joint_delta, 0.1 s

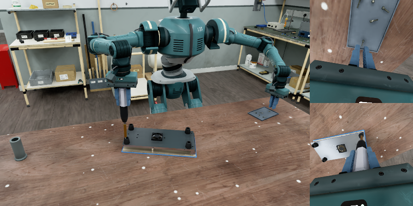R joints 96 63 -87 79 -89 99 36, 497 -436 241, 0 0 -100, -35 -94 0, 29. L joints 35 76 -51 101 -104 77 -54, 389 427 39, 0 -1 -100, -97 -22 0, 10. Torso joints 370. Base. Camera 1293 -551 656, -85 26 -47, 29 96 1

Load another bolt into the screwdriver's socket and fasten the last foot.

R494502499503498493501471 L500500500500500499500500
